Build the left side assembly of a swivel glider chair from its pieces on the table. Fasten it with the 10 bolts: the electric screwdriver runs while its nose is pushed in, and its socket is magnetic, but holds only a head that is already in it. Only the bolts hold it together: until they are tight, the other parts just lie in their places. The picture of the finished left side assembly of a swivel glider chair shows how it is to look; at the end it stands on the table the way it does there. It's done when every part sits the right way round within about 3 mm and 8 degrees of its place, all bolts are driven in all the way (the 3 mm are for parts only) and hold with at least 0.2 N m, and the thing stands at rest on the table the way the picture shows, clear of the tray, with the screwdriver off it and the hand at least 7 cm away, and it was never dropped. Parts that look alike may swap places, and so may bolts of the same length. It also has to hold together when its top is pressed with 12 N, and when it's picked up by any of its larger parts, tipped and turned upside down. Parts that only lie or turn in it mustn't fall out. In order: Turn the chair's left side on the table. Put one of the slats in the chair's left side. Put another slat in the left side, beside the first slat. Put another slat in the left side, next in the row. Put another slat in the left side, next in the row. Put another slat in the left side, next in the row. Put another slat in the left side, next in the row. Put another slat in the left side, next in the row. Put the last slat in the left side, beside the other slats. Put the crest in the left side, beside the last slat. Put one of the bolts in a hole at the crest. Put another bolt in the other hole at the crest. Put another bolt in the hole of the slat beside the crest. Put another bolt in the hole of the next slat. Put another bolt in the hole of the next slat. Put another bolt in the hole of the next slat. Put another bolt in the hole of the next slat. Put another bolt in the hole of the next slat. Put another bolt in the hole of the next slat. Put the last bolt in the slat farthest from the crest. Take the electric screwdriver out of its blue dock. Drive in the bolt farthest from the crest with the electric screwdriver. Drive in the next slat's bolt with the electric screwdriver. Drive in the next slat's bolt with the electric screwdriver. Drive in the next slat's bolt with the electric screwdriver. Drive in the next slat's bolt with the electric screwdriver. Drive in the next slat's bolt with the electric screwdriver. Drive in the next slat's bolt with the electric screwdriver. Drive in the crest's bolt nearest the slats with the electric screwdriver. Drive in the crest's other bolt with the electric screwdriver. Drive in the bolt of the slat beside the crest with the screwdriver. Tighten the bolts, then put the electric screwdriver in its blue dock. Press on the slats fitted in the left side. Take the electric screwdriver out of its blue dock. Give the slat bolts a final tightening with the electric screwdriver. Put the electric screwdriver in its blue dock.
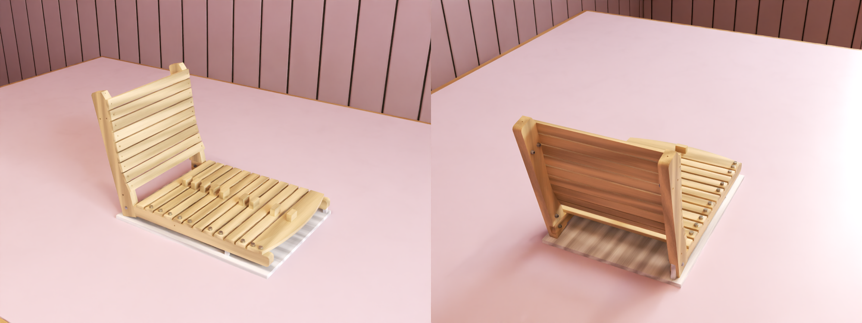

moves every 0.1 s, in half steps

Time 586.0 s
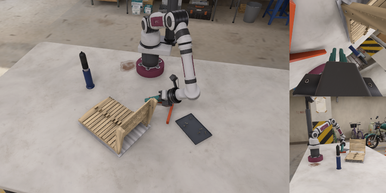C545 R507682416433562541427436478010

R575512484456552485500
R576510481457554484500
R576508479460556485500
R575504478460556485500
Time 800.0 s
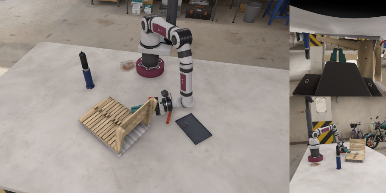C545 R487683402401516495505500400006

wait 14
R500502500
hold
R502500499
hold
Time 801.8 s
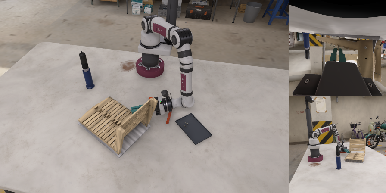C545 R487683402402517495505500400006

R502502499
R500504500
hold
hold
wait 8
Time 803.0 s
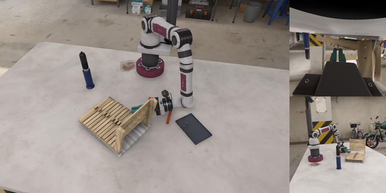C545 R488683402401516495505500400006

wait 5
R501502502
hold
hold
R503502501
R503504501
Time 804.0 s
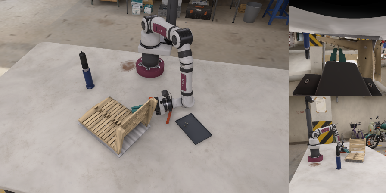C545 R488683402401516495505500400006

R501506502
hold
hold
hold
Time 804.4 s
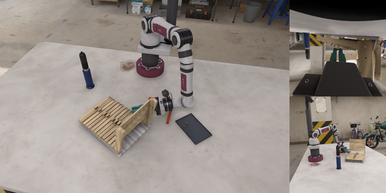C545 R488683403401516495505500400006

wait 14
R498504501
R496502500
R494502500
R496504500
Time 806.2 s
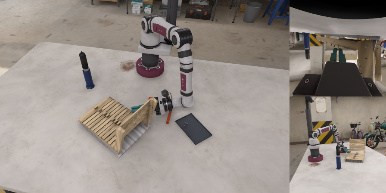C545 R487683403401516495505500400006

hold
R497506499
hold
hold
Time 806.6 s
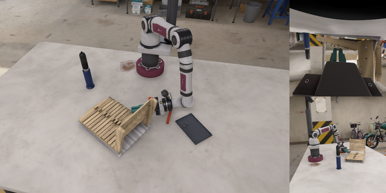C545 R487683403401516495505500400006

hold
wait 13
R498504501
R498502501
hold
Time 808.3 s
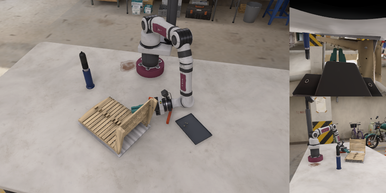C545 R487683403401516495505500400006

R500502500
hold
R500504500
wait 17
R501502502
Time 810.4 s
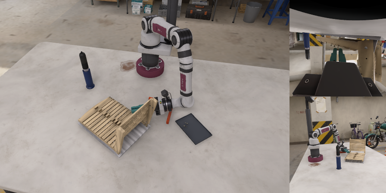C545 R487683403401516495505500400006

hold
hold
hold
R501504502
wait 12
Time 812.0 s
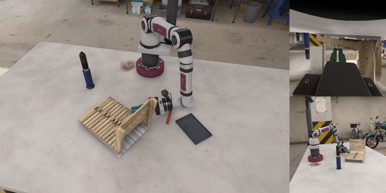C545 R487683403401516495505500400006

hold
hold
hold
hold
hold
hold
hold
hold
hold
hold
R500504500
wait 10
R500502500
R500498500
R504488500498502494500
R513476501496506491500
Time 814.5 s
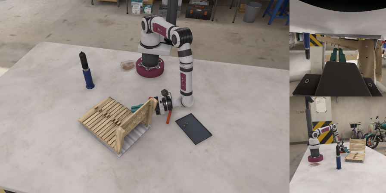C545 R488682403402518495505499400006

R532472500494512479500
R554474501490518468500
R574484493486524458500
R588494483483526451500
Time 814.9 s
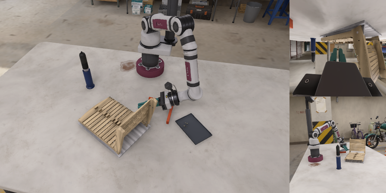C545 R497677403407537504493493401006

R596504472482526447500
R597510463480524448500
R597516458480524448500
R599518456480524448500
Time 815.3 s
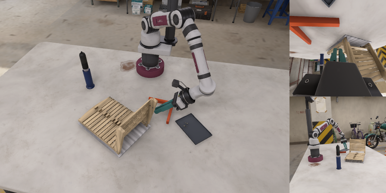C545 R517679396428568511472486405006

R600520453479524446500
R600520453479524446500
R600518453480524448500
R600518453482524447500
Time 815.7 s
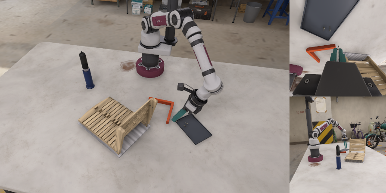C545 R537682387458590510451487414006

R595522453482524447500
R590530455482524449500
R573536461486520458500
R551538470490516468500
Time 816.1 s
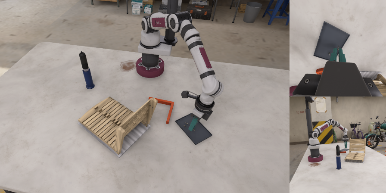C545 R555688378490599504435496424006

R529532480492510479500
R512526491
R501520497
R497514499
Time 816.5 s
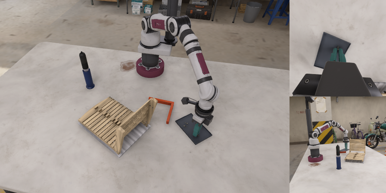C545 R559694376499600501432500427006

R497508499
R500502500500500500505
hold
hold
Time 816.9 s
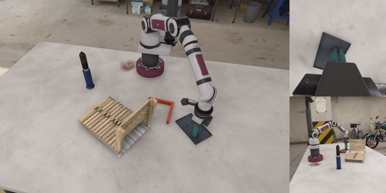C545 R558695376499600501432500427010

hold
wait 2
R500498500
R498494501
R497492499
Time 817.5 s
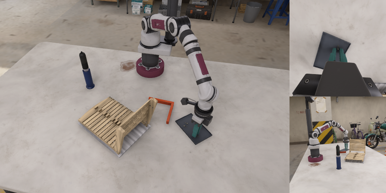C545 R558694376499600501432500427011

hold
hold
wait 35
R500498500
R501496502
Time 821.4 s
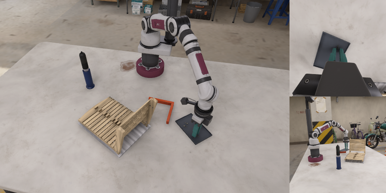C545 R558694376499600501432500427011

R501492502
R503488501
R502486499
R502490499
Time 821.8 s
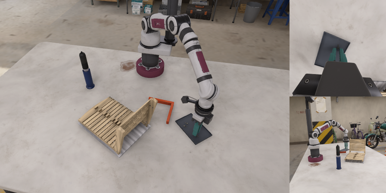C545 R558691376499600501432500427011

R500494500
hold
hold
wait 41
R500504500
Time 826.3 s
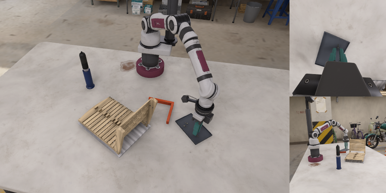C545 R558691376499600501432500427011

R500508500500502500500
R500514500
R502516499
R500516500
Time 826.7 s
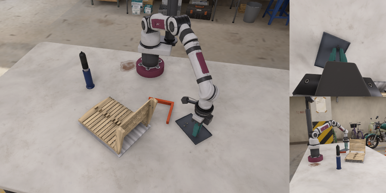C545 R559693376499600501431500427011

R500512500
R498508501
R500504500
hold
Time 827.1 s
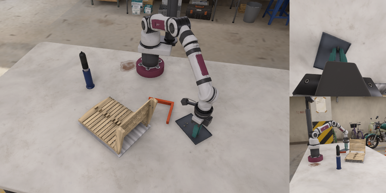C545 R558695376499600501431500427011

hold
R499500498499500498497
hold
R500500500500500500497
hold
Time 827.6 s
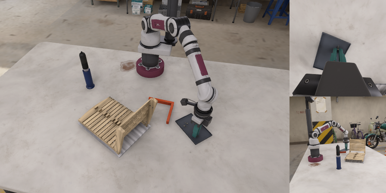C545 R558695376499600501431500427007

hold
hold
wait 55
R498496501
R496486501501498502500
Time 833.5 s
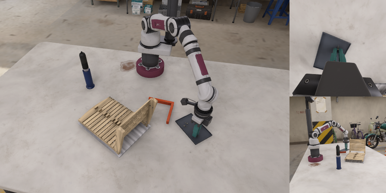C545 R558694376499600501431500427007

R484472508504494509500
R464458518506490521500
R441454531511484534500
R418458544514478546500
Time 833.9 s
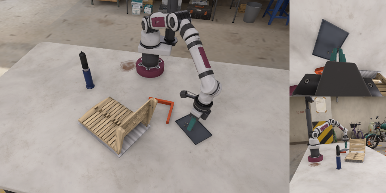C545 R550686380482598505439493421007

R402464551516474554500
R396470553520474557500
R393474552522476558500
R393476550523476560500
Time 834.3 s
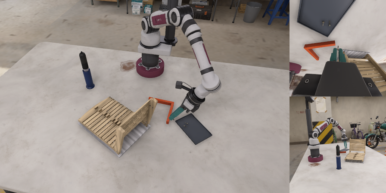C545 R529680391446584510458484411007

R393476550523476560500
R392476548523476560500
R394478543523474560500
R395480538523474560500
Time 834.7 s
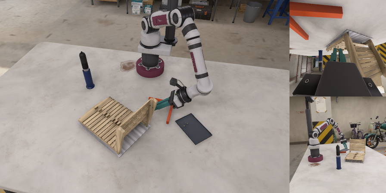C545 R507676400417554509481487403007

R400488530522474558500
R407502519522472556500
R424518510518476547500
R448530503513482534500
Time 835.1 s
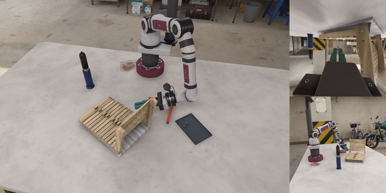C545 R490677403403523498501497400007

R470532501508488521500
R487526499
R497516499
hold
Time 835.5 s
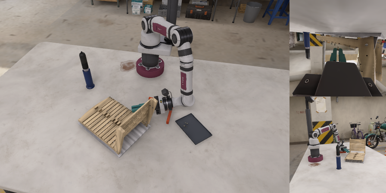C545 R488681403401516495505500400007

hold
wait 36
R498502501
R498506501
R498506501
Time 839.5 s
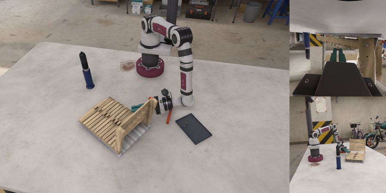C545 R487682403402517495505500400007

R500506500
R500506500
R500506500
R500504500
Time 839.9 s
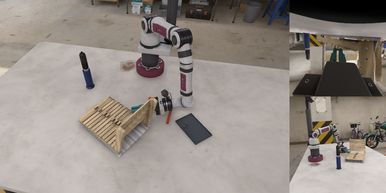C545 R487683403402517495505500400007

hold
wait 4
R499502498
R499504498
R501506497
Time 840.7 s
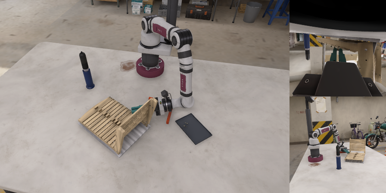C545 R487684403402517495505500400007

R501506497
R502506499
hold
hold
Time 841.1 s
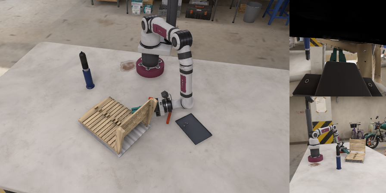C545 R487684403401516495505500400007

hold
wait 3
R502504499500500500506
hold
hold
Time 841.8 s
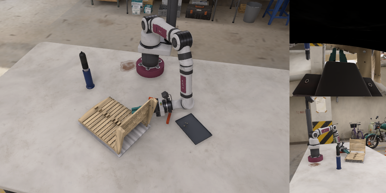C545 R488685402401516495505500400013

R500500500
hold
hold
hold
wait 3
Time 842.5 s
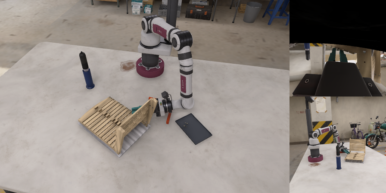C545 R488685402401516495505500400013

hold
hold
hold
hold
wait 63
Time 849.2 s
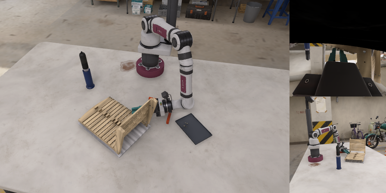C545 R488685402401516495505500400013

hold
hold
hold
hold
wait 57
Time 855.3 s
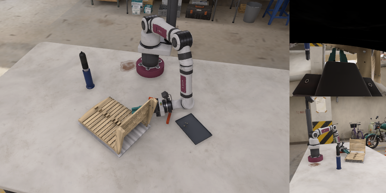C545 R488685402401516495505500400013

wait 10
R500498500
R503490501499500498500
R507480502500502494500
R518470502501504485500
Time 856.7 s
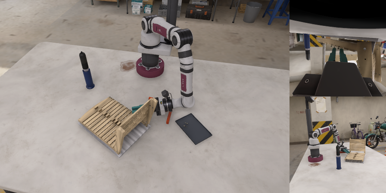C545 R488683403402518495505499400013

R535466502500506472500
R558474501499510460500
R578486498497512448503
R589498492497512441500
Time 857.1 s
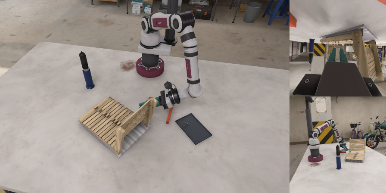C545 R499678403410543500499498400015

R592508484498512439495
R594516477498510439500
R596522472497508437500
R594524466495508438500
